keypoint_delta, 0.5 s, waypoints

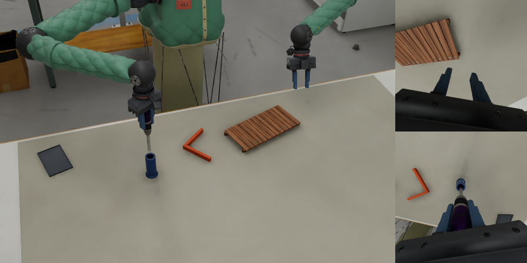R -171 1092 1230, 0 100 -1, -68 0 -73, 29. L 442 1196 1588, 7 91 -42, 99 0 15, 40. Base. Camera 1357, 0 68 74, 100 -1 0

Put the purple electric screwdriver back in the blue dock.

R502556501494499493507499508 L500500500500500500500500500 B500500500
